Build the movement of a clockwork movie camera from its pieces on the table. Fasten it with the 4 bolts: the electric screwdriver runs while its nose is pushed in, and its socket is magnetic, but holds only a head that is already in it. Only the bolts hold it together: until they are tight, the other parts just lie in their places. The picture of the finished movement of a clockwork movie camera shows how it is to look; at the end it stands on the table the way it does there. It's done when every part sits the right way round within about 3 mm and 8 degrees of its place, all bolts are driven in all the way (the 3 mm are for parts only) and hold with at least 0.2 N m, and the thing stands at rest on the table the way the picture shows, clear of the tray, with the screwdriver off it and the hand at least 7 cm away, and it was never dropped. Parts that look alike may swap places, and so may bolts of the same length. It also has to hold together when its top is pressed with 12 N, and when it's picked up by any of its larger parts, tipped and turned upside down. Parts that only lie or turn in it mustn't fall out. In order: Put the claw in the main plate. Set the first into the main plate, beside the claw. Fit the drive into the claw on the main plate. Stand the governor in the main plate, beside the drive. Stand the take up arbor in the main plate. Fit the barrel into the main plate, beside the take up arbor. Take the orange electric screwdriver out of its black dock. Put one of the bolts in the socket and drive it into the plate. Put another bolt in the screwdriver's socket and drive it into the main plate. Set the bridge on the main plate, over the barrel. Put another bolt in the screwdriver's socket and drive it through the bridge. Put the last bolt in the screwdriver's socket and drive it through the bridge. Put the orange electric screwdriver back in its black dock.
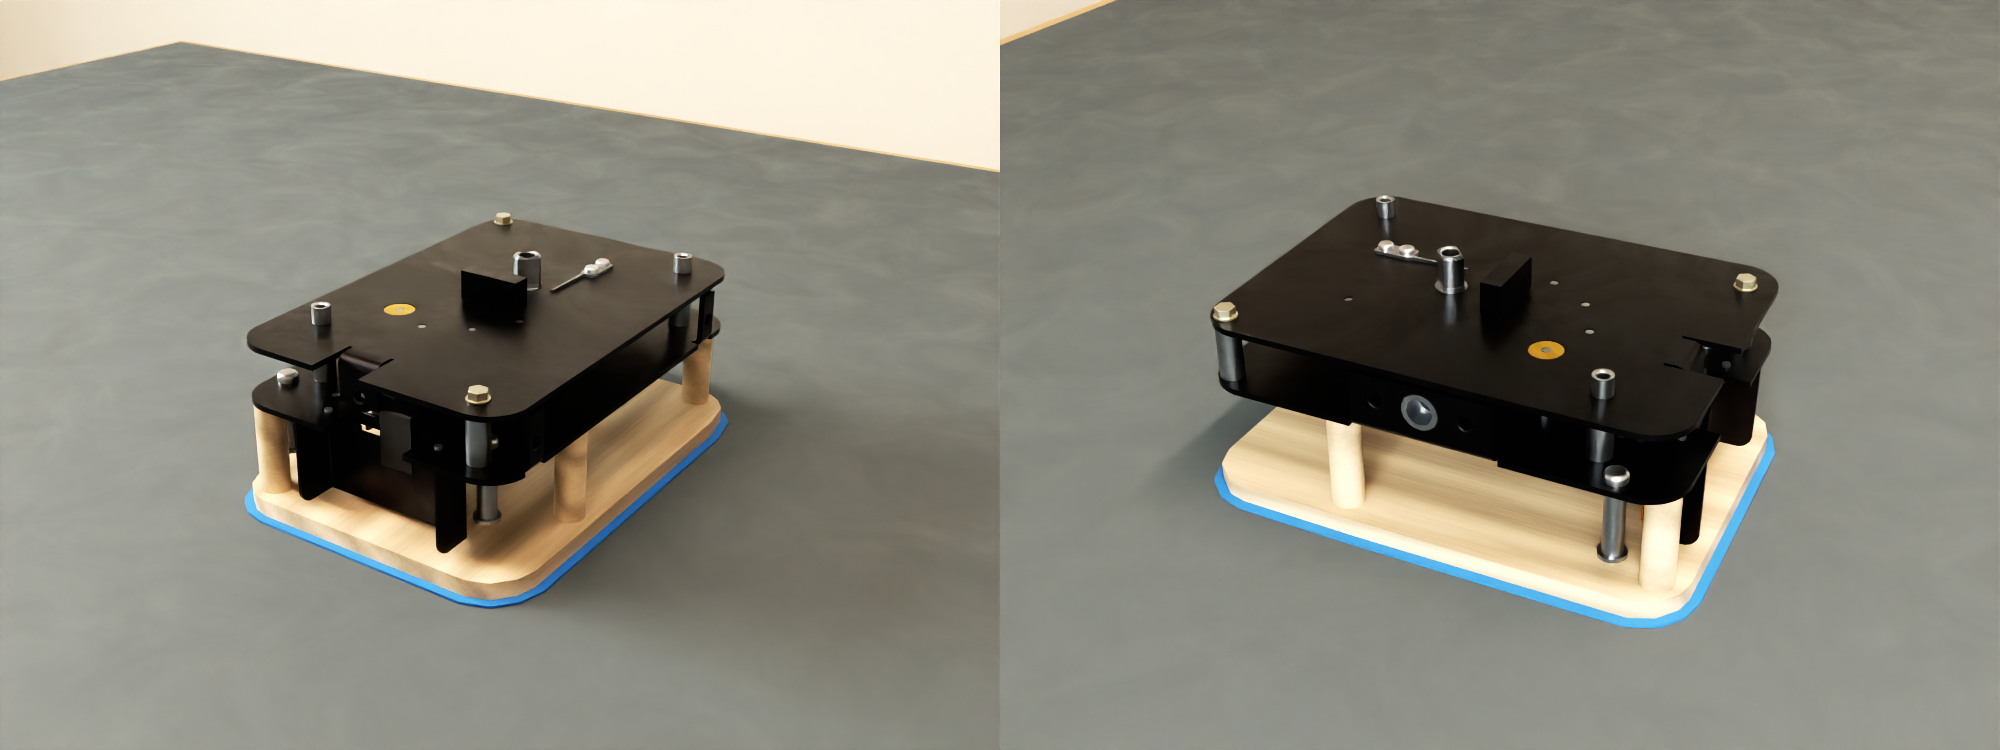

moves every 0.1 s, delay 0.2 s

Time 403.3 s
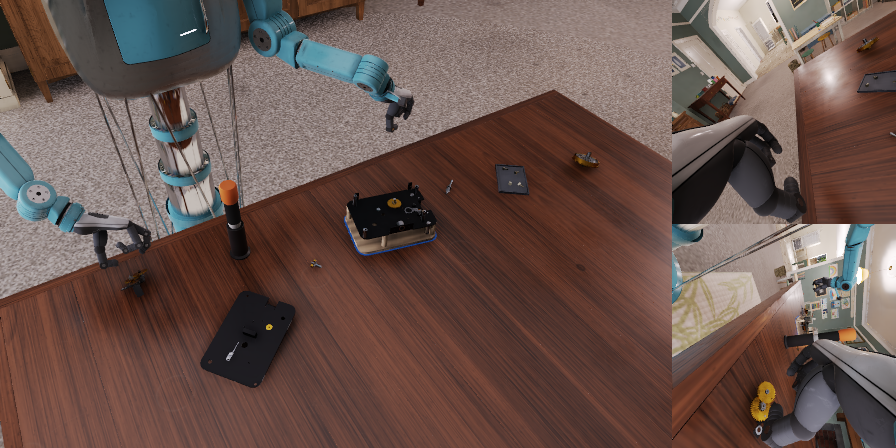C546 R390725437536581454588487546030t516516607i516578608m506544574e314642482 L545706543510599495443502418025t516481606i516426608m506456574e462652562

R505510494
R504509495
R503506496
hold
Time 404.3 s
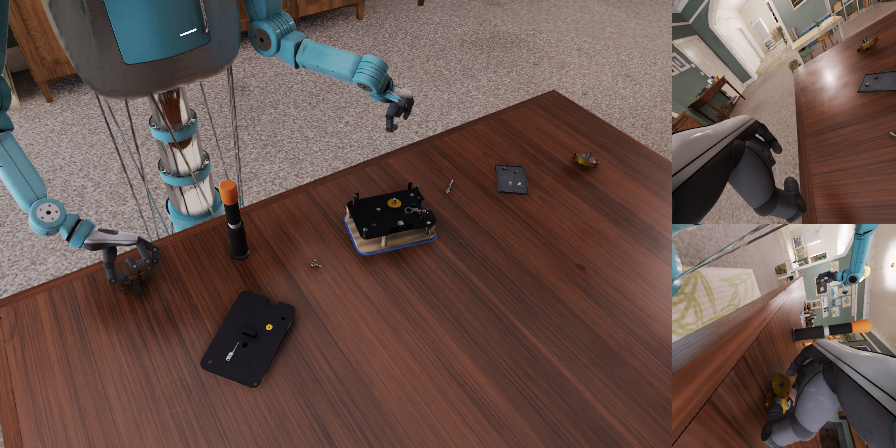C546 R393731434536581454588487545030t516516607i516578608m506544574e322645481 L545706543510599495443502418025t516481606i516426608m506456574e462652562

R498502502500500500500
hold
R500500500
hold
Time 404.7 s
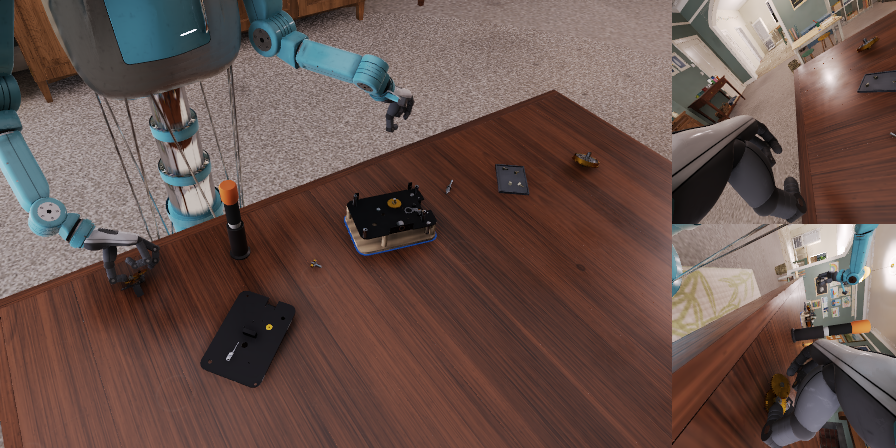C546 R393731434536581454588486546030t516516607i516578608m506544574e324648486 L545706543510599495443502418025t516481606i516426608m506456574e462652562

R500500500
hold
hold
Rt501503499i501495500
Rt501504499
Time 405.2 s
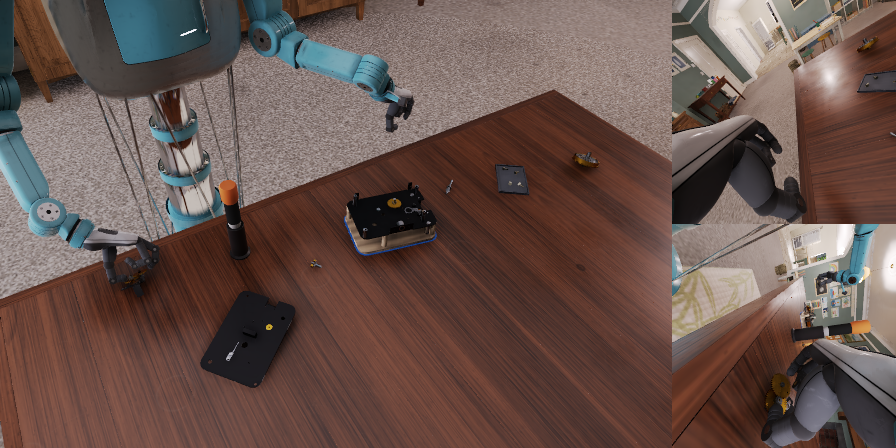C546 R393731433536581454588486546030t516516607i516578608m506544574e324648486 L545706543510599495443502418025t516481606i516426608m506456574e462652562

Ri501495500
Rt500505500i500496500
Rt499500500i500499499
Rt500502500i500497499m500500499
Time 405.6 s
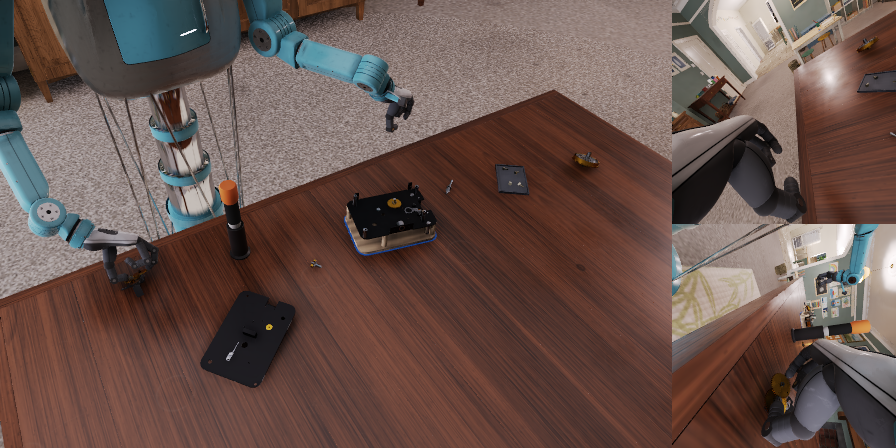C546 R393731433536581454588486546024t516519606i517573608m506544574e324648486 L545706543510599495443502418025t516481606i516426608m506456574e462652562

Rm500500498
Rt501503499i501497499m500500497
Rt500504499i500496499
Rt501505499i501495499m500500498
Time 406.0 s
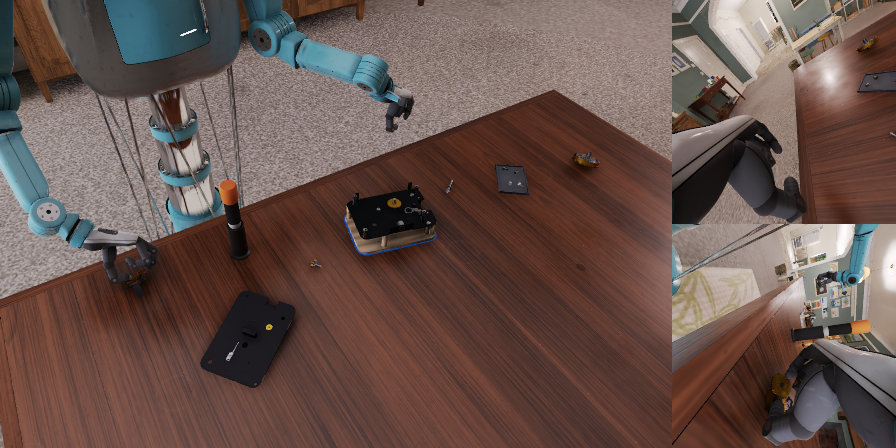C546 R393731434536581454588486546023t516520607i517572607m506544573e324648486 L545706543510599495443502418025t516481606i516426608m506456574e462652562

Rt500505499i501494499m500500498
Ri501493498m500500497
Rt500506498
R500500500501500501500t501507498i501492498m500500498
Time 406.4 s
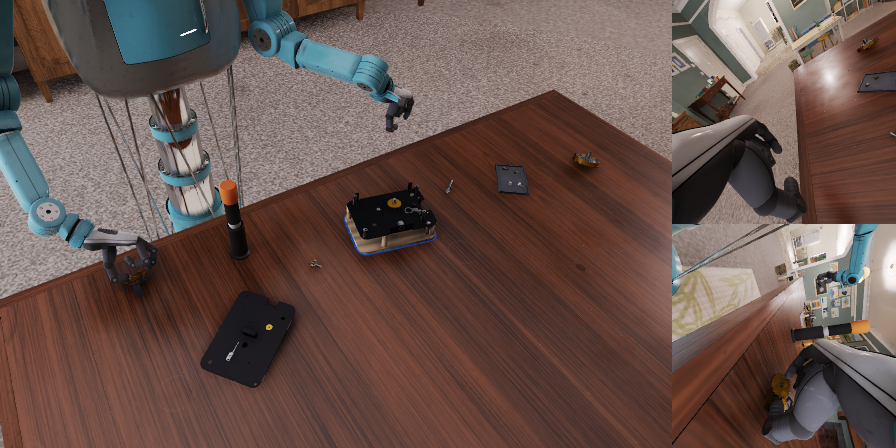C546 R393731434536581454588486546023t516520607i517572608m506544570e324648486 L545706543510599495443502418025t516481606i516426608m506456574e462652562

R501500499503500502500t501508498m500500498
R502499498506500504500i501491497m500500497
R502498499509500506500t501509498
R502497498510500508500t501510497i502490496m500501498
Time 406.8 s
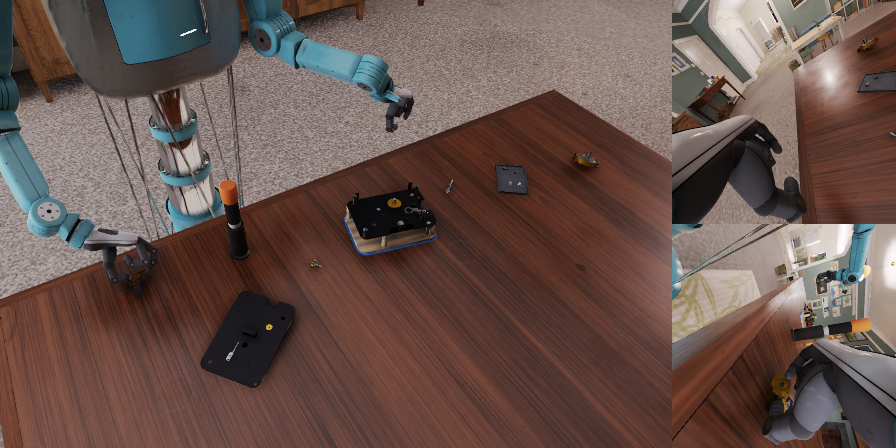C546 R393731434534584458588487545023t516520607i517572608m506544567e323647483 L545706543510599495443502418025t516481606i516426608m506456574e462652562

R502496497512500509500m500501498
R501494497513500510500t501509497m500501498
R502493498513500510500m500500498
R502493497512500509500
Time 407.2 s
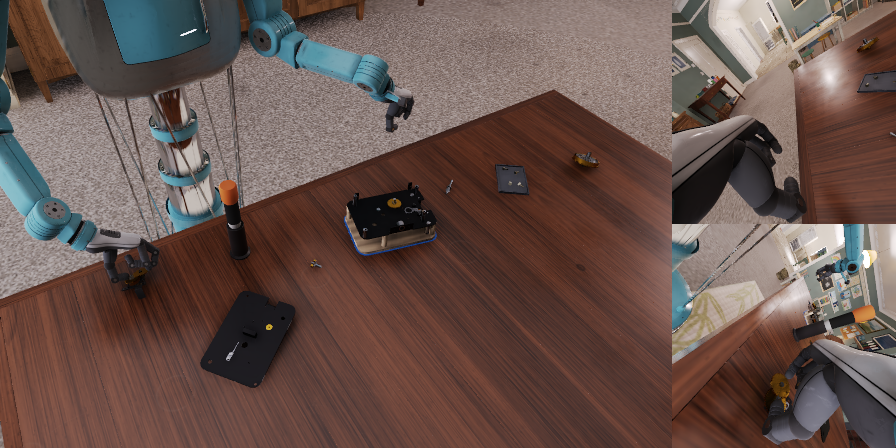C546 R393730433522594473590492543023t516520607i517572608m506545564e324643474 L545706543510599495443502418025t516481606i516426608m506456574e462652562

R502494497511500508500i501491497
R501495498510500507500
R501496499508500505500
R501498499505500504500
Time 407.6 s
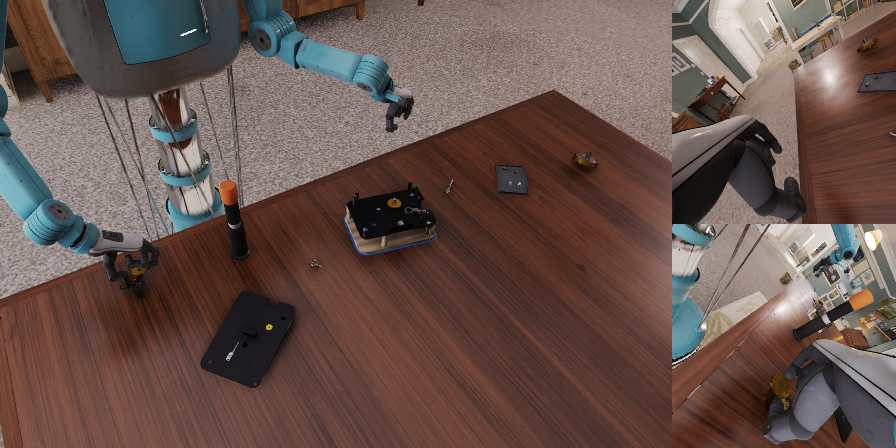C546 R393727433510599489591496542023t516520607i517572608m506545563e329640467 L545706543510599495443502418025t516481606i516426608m506456574e462652562

hold
Rt501508498
hold
hold
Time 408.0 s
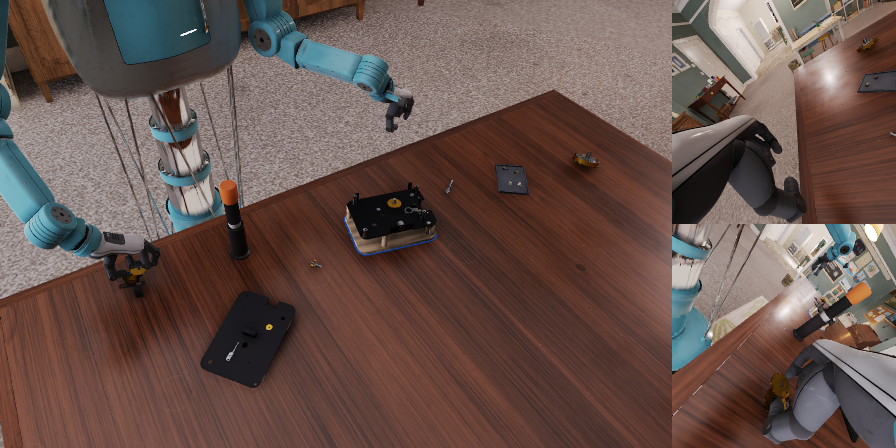C546 R393727432506600493591498542023t516520607i517572608m506545563e331639466 L545706543510599495443502418025t516481606i516426608m506456574e462652562

Ri501492497e505509512
hold
hold
hold
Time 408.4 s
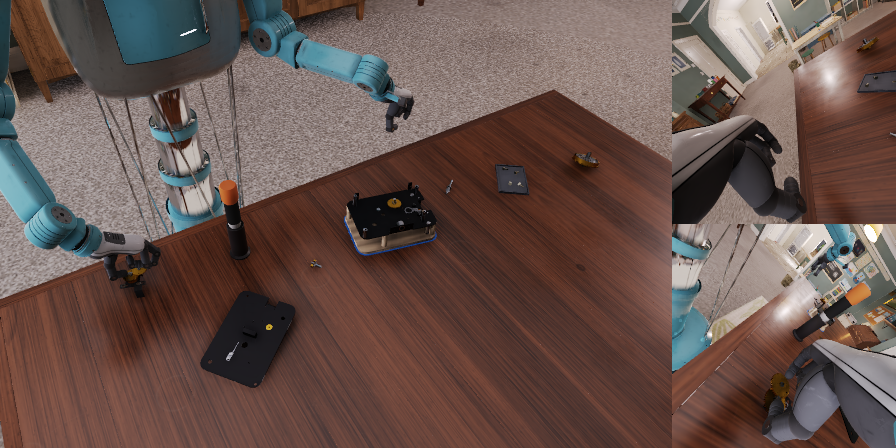C546 R393727433506600493591497542023t517520607i517572608m506545563e332642469 L545706543510599495443502418025t516481606i516426608m506456574e462652562

hold
hold
hold
hold
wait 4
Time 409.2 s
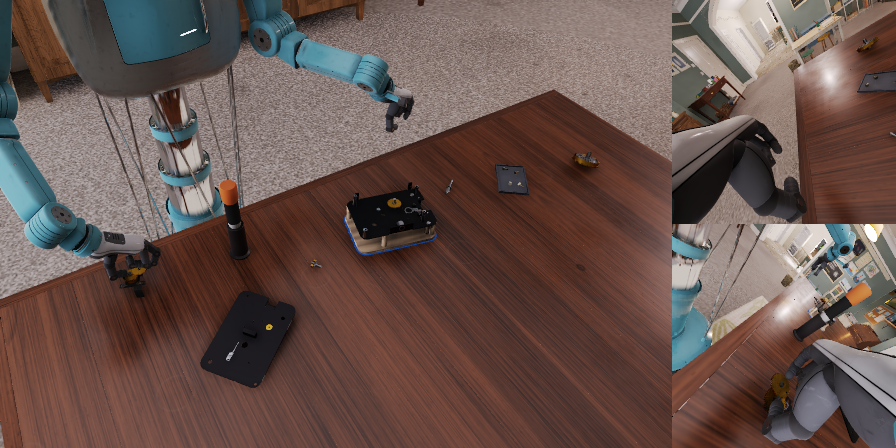C546 R393727433506600493591497542023t517520607i517572608m506545563e332642469 L545706543510599495443502418025t516481606i516426608m506456574e462652562

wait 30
R500499500
R500494500
R500489500
R500483500
R500478501
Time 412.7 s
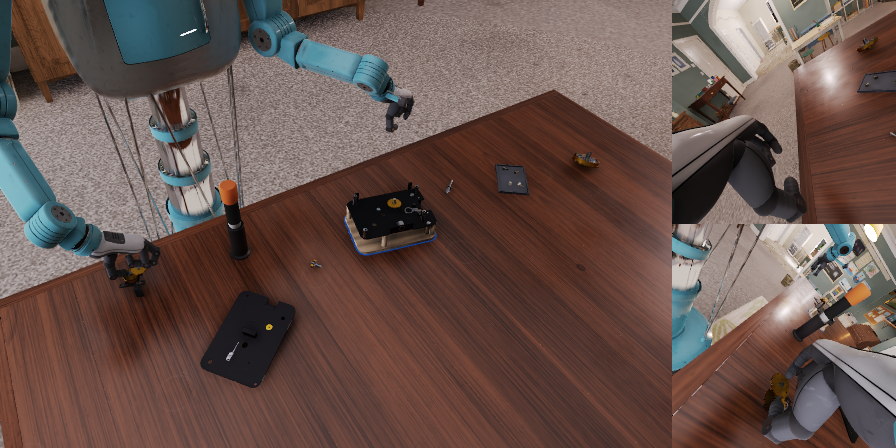C546 R393725432506600493591498542023t517520607i517572608m506545563e330641468 L545706543510599495443502418025t516481606i516426608m506456574e462652562

R499472500
R500468500
R500467500
R500470500
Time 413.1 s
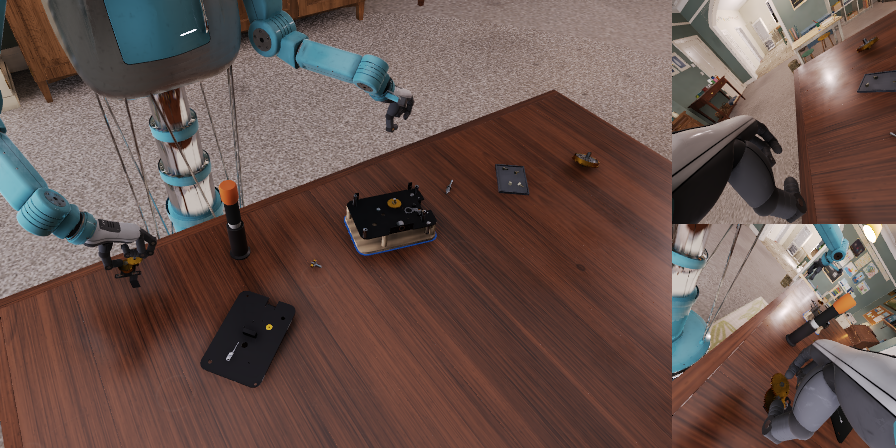C546 R393714432506600492591498541023t517520607i517572608m506545563e322638467 L545706543510599495443502418025t516481606i516426608m506456574e462652562

R500477500
R500484500
R500492500
hold
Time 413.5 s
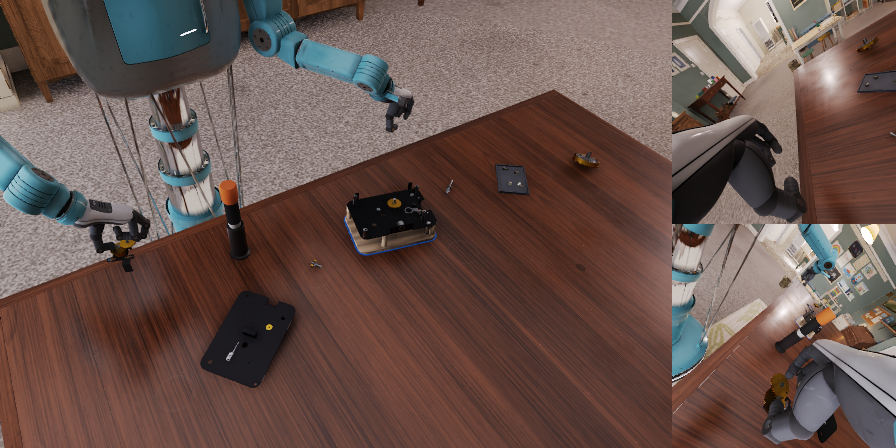C546 R393703433506600493591498541023t517520607i517572608m506545563e318635466 L545706543510599495443502418025t516481606i516426608m506456574e462652562

hold
hold
Re502504504
hold
hold
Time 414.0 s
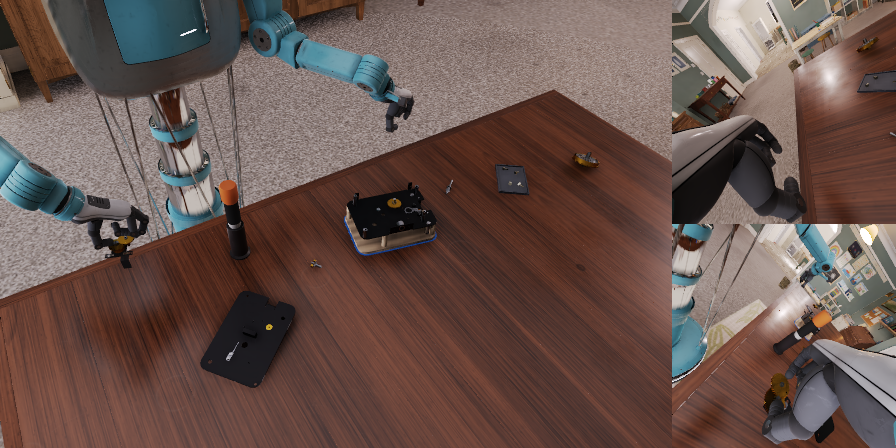C546 R393702432506600493591498541023t517520607i517572608m506545563e318635467 L545706543510599495443502418025t516481606i516426608m506456574e462652562

R500499500
L500499500
Re497504499 Le499506500
Le499511500
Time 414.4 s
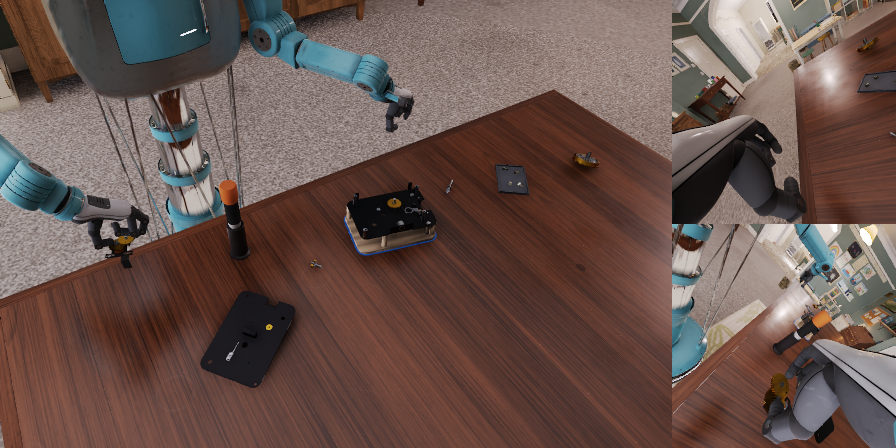C546 R393702433506600493591497541023t517520607i517572608m506545563e318636467 L545706543510599495443502418025t516481606i516426608m506456574e462652562

Re495508497 Le499513500
Re495508497 Le500513500
R500499500e494509497 Le500515499
Re494511496 Le500517499
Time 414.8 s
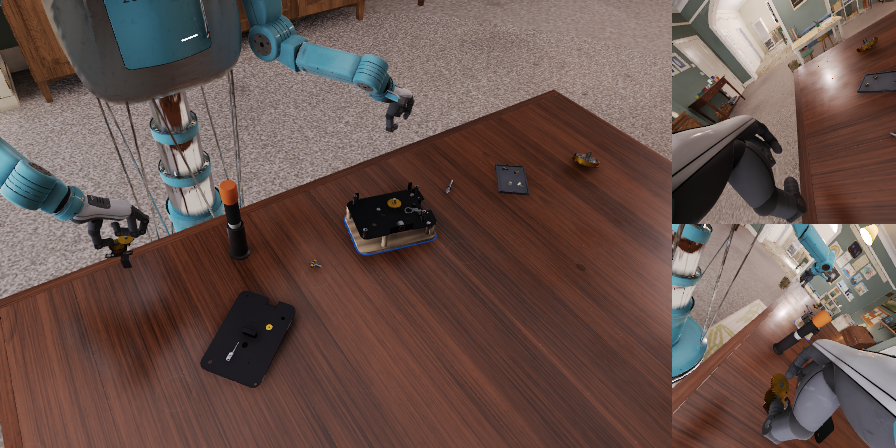C546 R393702433506600493591498541023t517520607i517572608m506545563e316639466 L545706543510599495443502418025t516481606i516426608m506456574e462657562

R500499500e494512496 Le501518499
Re494513495 Le501520499
Re494513494 Le502521498
Re494514494 L500499500e503522497
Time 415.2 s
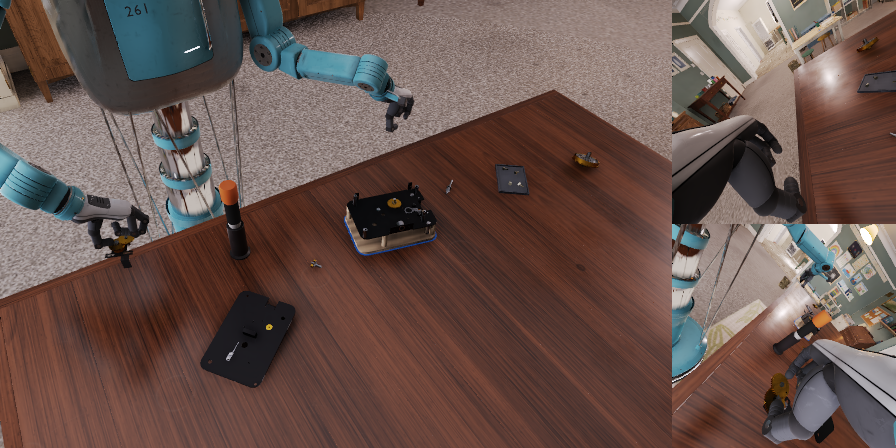C546 R393701432506600493591498541023t517520607i517572608m506545563e313644464 L545706543511599495443502418025t516481606i516426608m506456574e462665562

Re494514494 Le503522497
Re495514494 Le504522497
Re495514493 Le505522497
Re495514493 Le506522497
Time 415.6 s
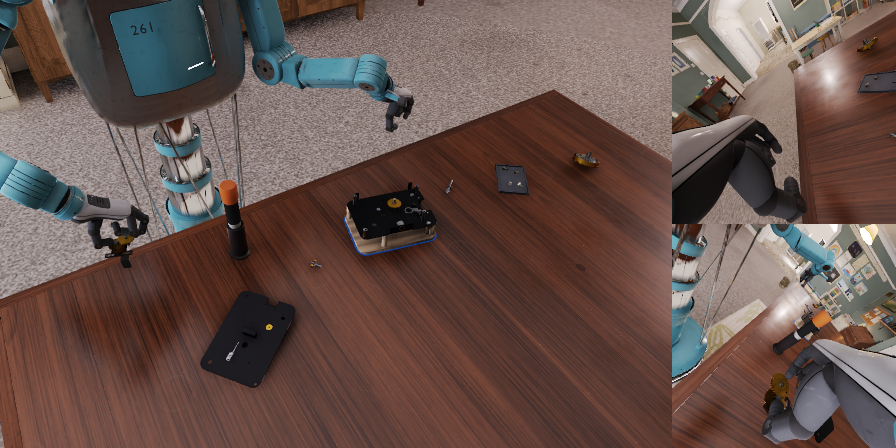C546 R393701432506600493591498541023t517520607i517572608m506545563e311650461 L545706543511599495443502418025t516481606i516426608m506456574e463675561

Re496514493 Le507521496
Re496513493 Le507520496
Re497512494 Le507519496
Re497512494 Le507518496
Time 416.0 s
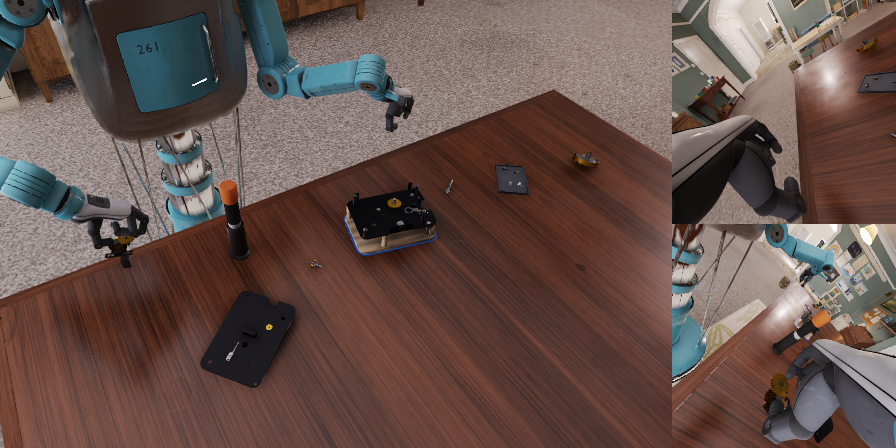C546 R393701432506600493591498541023t517520607i517572608m506545563e309656458 L545706543511599495443502418025t516481606i516426608m506456574e466684559

Re498511494 L500501500e507516496
Re498510495 Le507514497
R500501500 Le507512497
Le506511497
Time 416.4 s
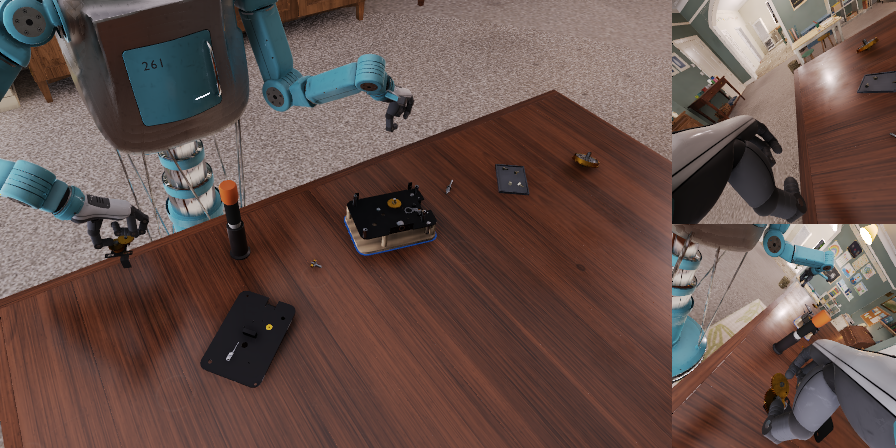C546 R393701432506600493591497541023t517520607i517572608m506545563e308661456 L545706543511599495443502418025t516481606i516426608m506456574e469691558

hold
L500501500e503506499
hold
R500501500
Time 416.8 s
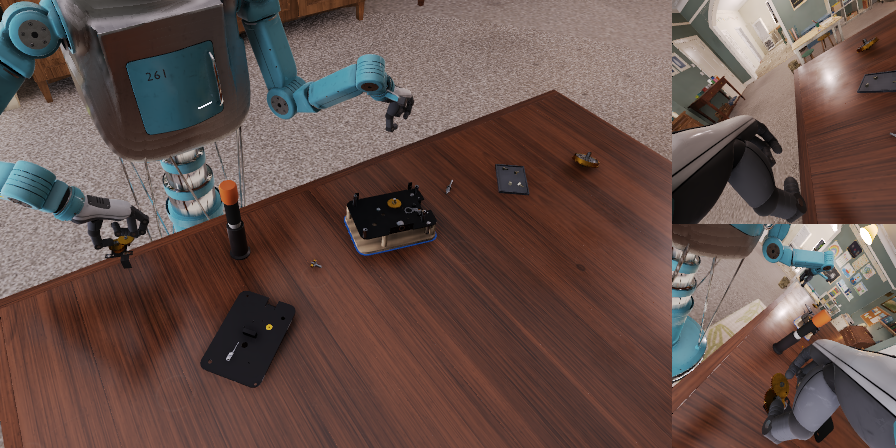C546 R393701432506600493591497541023t517520607i517572608m506545563e308663455 L545705543511599495443502418025t516481606i516426608m506456574e471695557

hold
L500501500
hold
hold
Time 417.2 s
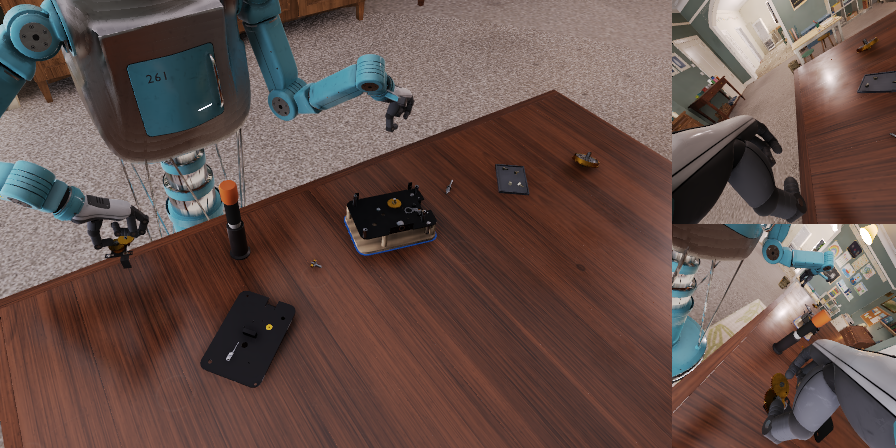C546 R393702432506600493591497541023t517520607i517572608m506545563e308664454 L545706543511599495443502418025t516481606i516426608m506456574e471695557

hold
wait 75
R501498499502499499500 L497500496500503499500
R503495497505498497500 L493500491499506499500
R506492495509496495500 L487500485498510498500
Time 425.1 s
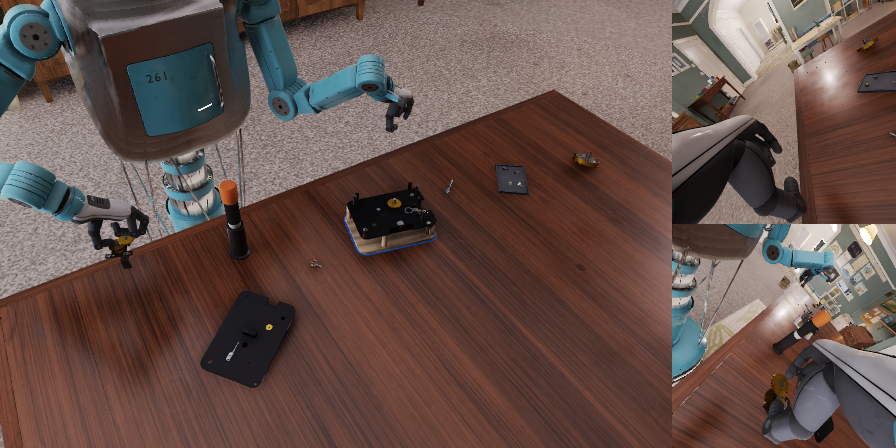C546 R393702432506600493591497541023t517520607i517572608m506545563e308664454 L545706542511599495443502418025t516481606i516426608m506456574e470695557

R508490493513495494500 L483498479497514497500
R509489492514494493500 L481499476497517497500
R509489493515494492500 L481500476497517496500
R510489493514492492500 L481500476497517496500e484505511
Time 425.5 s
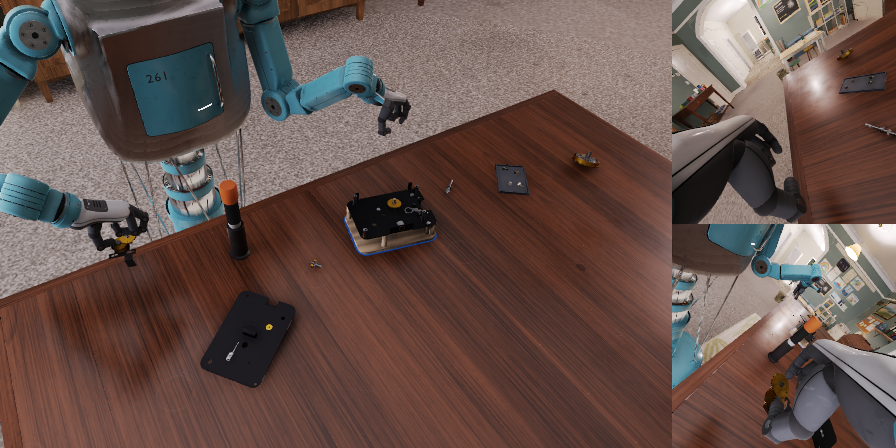C546 R396698431514599509588484545023t517520607i517572608m506545563e314666451 L539705535513599490430502429025t516481606i516426608m506456574e463697559

R511489492512490493500 L481500475497517497500
R512490492511488493500 L481500475497517497500
R512492492509486493500 L481499475496517496500e491500517
R512493492507485493500 L480499476496517496500e502499525
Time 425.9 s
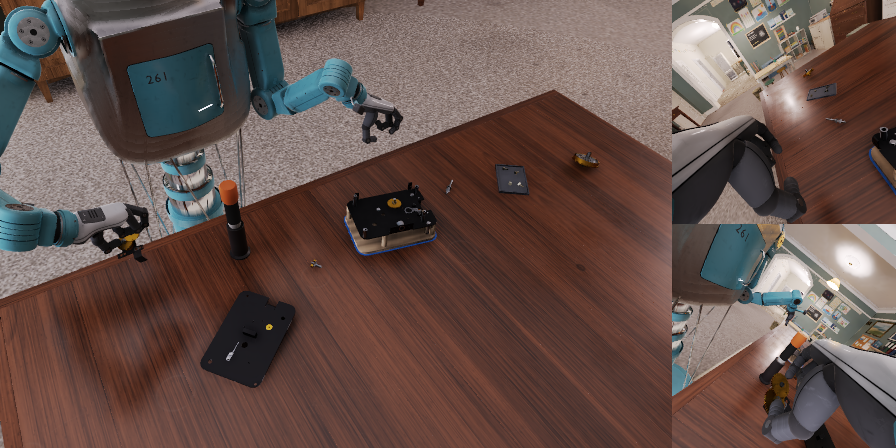C546 R401693428522592531578464551023t517520607i517572608m506545563e327669446 L531705524515597483414504449025t516481606i516426608m506456574e456699563

R514494493505485494500 L480499476497517497500e512498528
R515495493504484494500 L481499476497517497500e518497527
R514496493502484494500e537482483 L482499476497518497500e517496523
R515496493500484494500 L482500476497518497500
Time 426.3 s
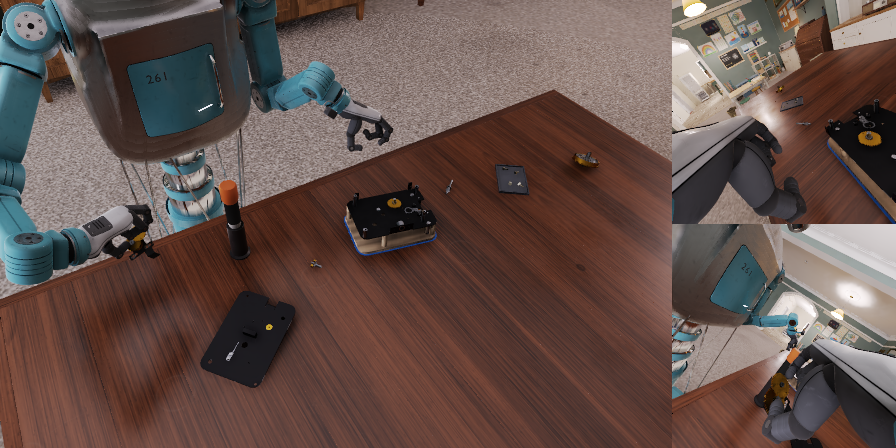C546 R407690425523586546561451562023t517520607i517572608m506545563e344666439 L522705512515596475404508472025t516481606i516426608m506456574e460698574

R515495492498483494500e539472485 L482499475496517497500
R517496493496484495500e536466485 L483499476496516497500
R517496493494486496500e534462488 L483499479497516497500
R517497493491488496500e535464493 L483499479497516497500
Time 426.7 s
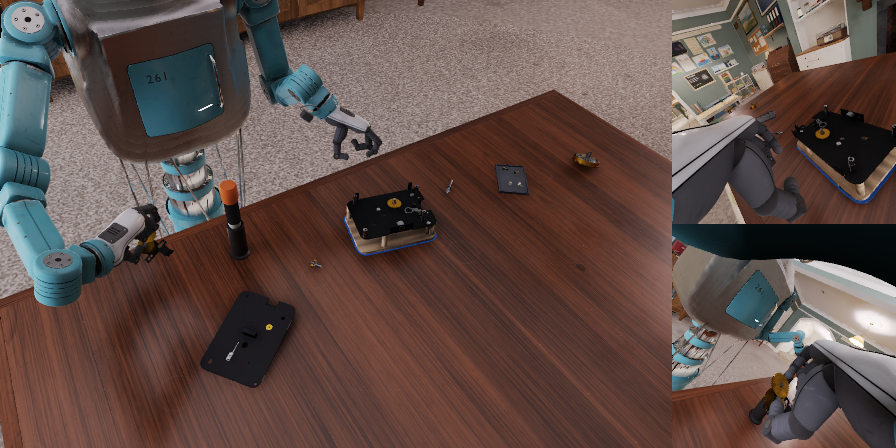C546 R413688422518584551538446575023t517520607i517572608m506545563e360654433 L514704501512594467401512497025t516481606i516426608m506456574e462697579

R518498492487489496500 L481499476497516497500e500499503
R519500491485490497500e529477502 L481499475497517497500
R518503492484492499500 L482499474496517497500
R517504493483494500500t500507497 L483499475496517496500
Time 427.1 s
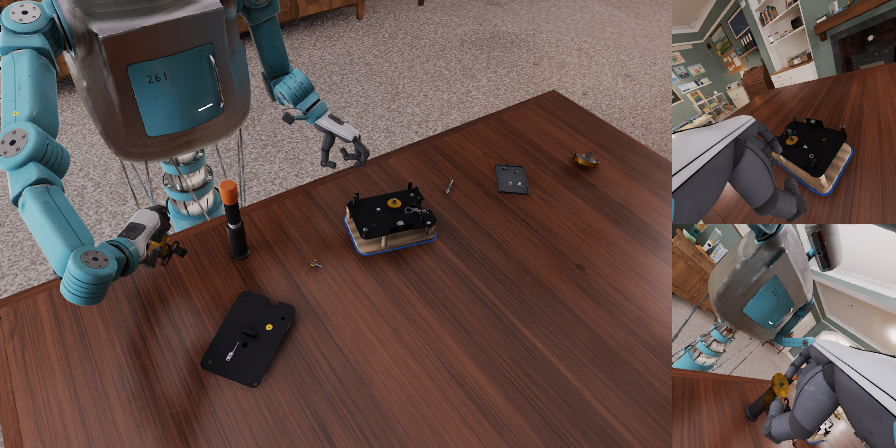C546 R421687419515590542520456588023t517520607i517572608m506545563e374641432 L505704491508592461404517521025t516481606i516426608m506456574e463697580

R515505496482495500500 L481500476497517496500
R513506496482496500500 L481500476497517497500
R511506496483497501500 L482499476497518497500
R510506497486498501500 L482499477497518497500
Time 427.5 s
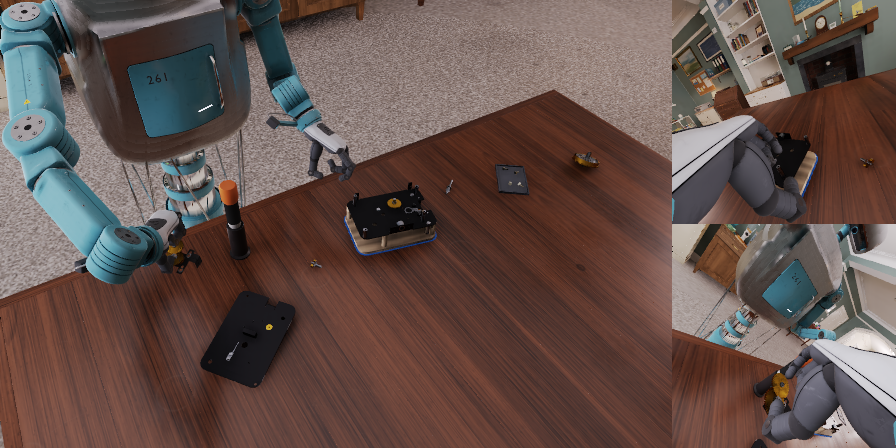C546 R428689415512597519511480597023t516521607i517572608m506545563e375638431 L497704480502589455413524543025t516481606i516426608m506456574e467696579

R508505498490499500500 L482499477496517496500
R504503499494499500500 L482499476496517496500
Rt501508498e499496500 L483499475497517497500
L483499475497517497500
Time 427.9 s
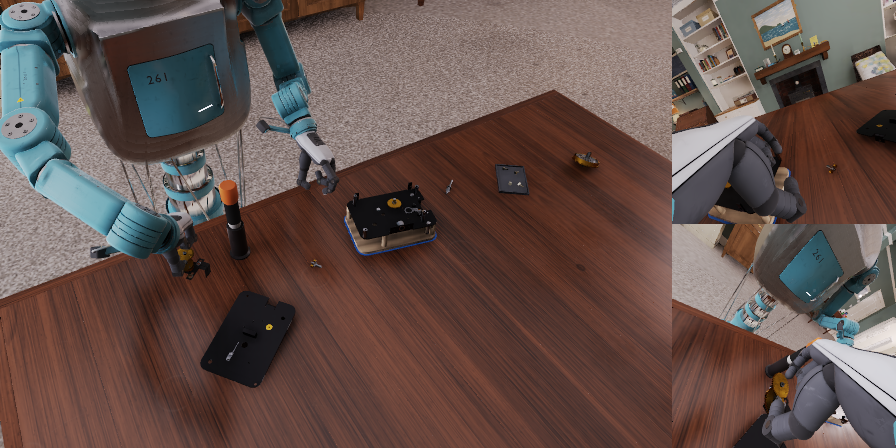C546 R432692413511599501508499600023t516521607i517572608m506545563e373637430 L489703469495587451429531563025t516481606i516426608m506456574e473695576

L482499475497517497500
R500500500 L482499474497517497500
L482499474497518497500
L482500474496518497500
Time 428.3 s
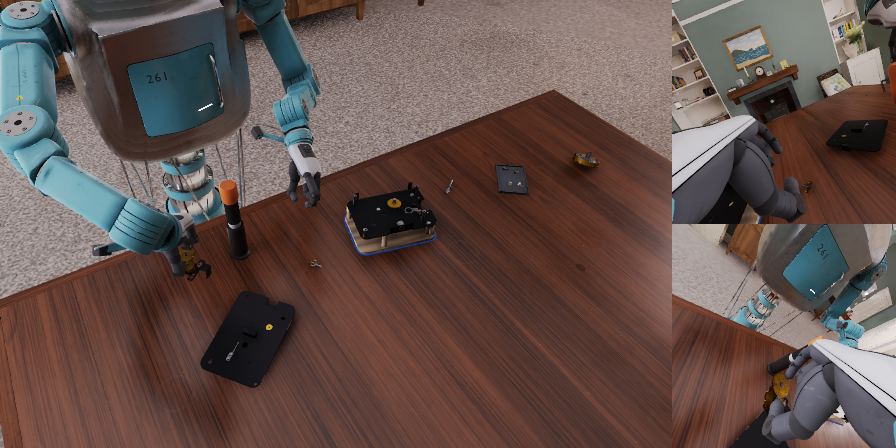C546 R432692413511599500507500600023t516520607i517572608m506545563e373636430 L481703458487586450449537577025t516481606i516426608m506456574e481693570

L482500474496517497500
Rt501507498 L482499475497517497500
L481499475497518496500
L482499476497517496500
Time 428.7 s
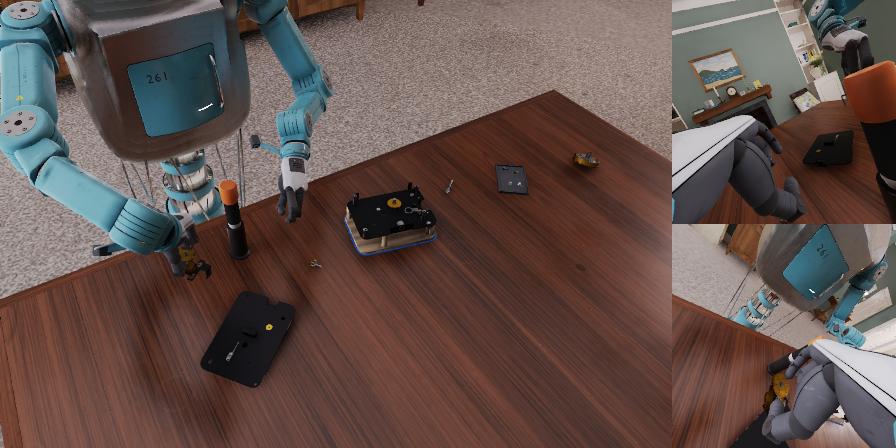C546 R432692413511599500507500600023t516520607i517572608m506545563e373636430 L472703447478584451472543586025t516481606i516426608m506456574e489688560

L483498476497516497500
L486498480498514498500
L490499485498510499500
L494499492499506499500
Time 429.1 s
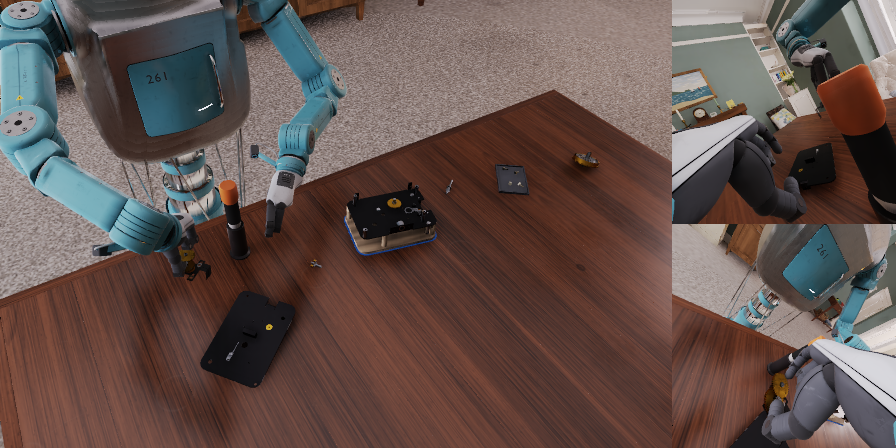C546 R432692413511599500507500600023t517520607i517572608m506545563e373636430 L464702436471584453497548588025t516481606i516426608m506456574e497681549

L497499497
hold
hold
hold
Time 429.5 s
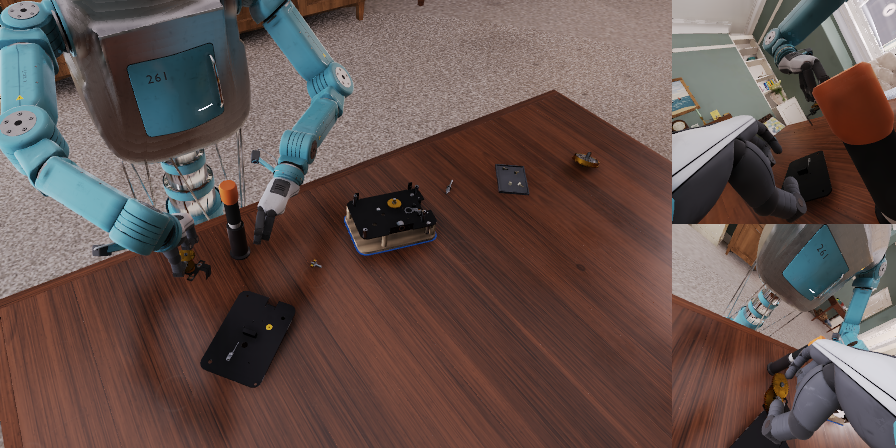C546 R432692413511599500507499600023t517520607i517572608m506545563e373636430 L462702433469584455504549587025t516481606i516426608m506456574e498679546

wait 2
B501502503
B505507512
B509515526
B514523539
B518530550
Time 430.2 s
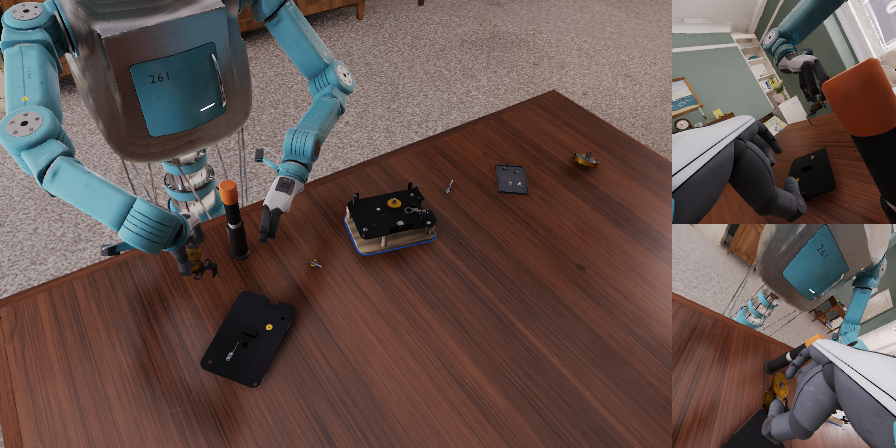C546 R440692415511599500504499600023t517520607i517572608m506545563e382636430 L470702436471584454500548587025t516481606i516426608m506456574e502679550

L501500500 B520535559
B522539566
B524542570
B525544572
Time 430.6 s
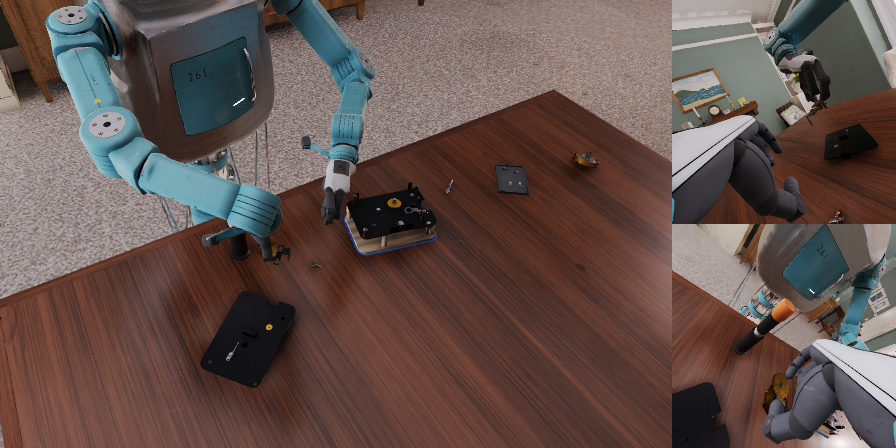C546 R481692427511599502486499599023t517520607i517572608m506545563e421636431 L506702453480584449485549586025t516481606i516426608m506456574e517679571

B524543572
B522540568
B521537562
B519532554
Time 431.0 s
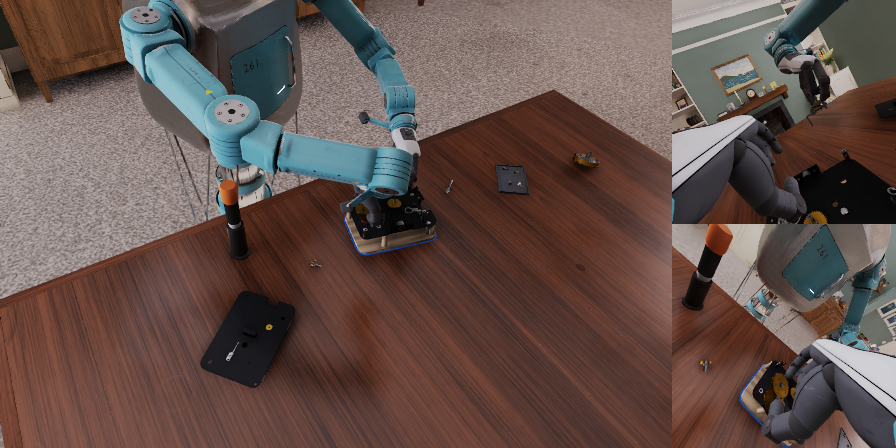C546 R528692452510599504464499593023t517520607i517572608m506545563e468636443 L547702484491584446466549580025t516481606i516426608m506456574e531679600

B515526545
B511519533
B507511520
hold
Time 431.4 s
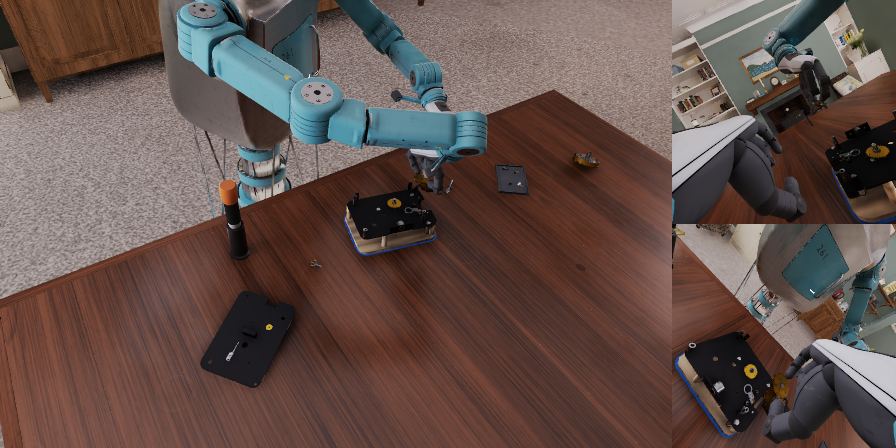C546 R554692474509599506451499587023t517520607i517572608m506545563e496636456 L568702508499583445455549575025t516481606i516426608m506456574e536679621

hold
hold
hold
hold
